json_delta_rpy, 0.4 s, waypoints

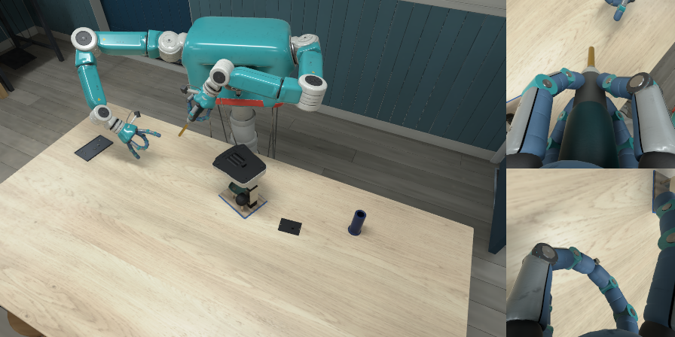R 330 -353 118, 0 70 -71, 98 14 15, 0, tips 0 -5 111, 75 0 122, 0 5 111, -76 0 122. L 346 -126 314, 1 -56 -83, -34 -78 52, 22, tips 0 17 123, 17 0 123, 0 -19 122, -19 0 122. Base. Camera 1287 197 1079, -67 -8 -74, -10 99 -1

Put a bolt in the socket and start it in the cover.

{"right": {"position": {"x": -23.5, "y": -99.0, "z": -21.5}, "rotation": {"roll": -13.5, "pitch": 0.1, "yaw": 0.3}, "thumb": {"thumb_x": 0.0, "thumb_y": 12.4, "thumb_z": -11.5}, "index": {"index_x": 1.0, "index_y": 0.0, "index_z": -0.4}, "middle": {"middle_x": 0.0, "middle_y": -21.0, "middle_z": -22.5}, "ring": {"ring_x": -0.2, "ring_y": 0.0, "ring_z": 0.0}}, "left": {"position": {"x": -0.1, "y": 3.1, "z": 4.8}, "rotation": {"roll": 0.1, "pitch": 0.1, "yaw": -0.1}, "grip": 0.06, "thumb": {"thumb_x": 2.0, "thumb_y": -23.0, "thumb_z": -14.0}, "index": {"index_x": -34.0, "index_y": 3.0, "index_z": -25.0}, "middle": {"middle_x": 6.0, "middle_y": 31.5, "middle_z": -22.0}, "ring": {"ring_x": 28.0, "ring_y": 3.0, "ring_z": -18.5}}}
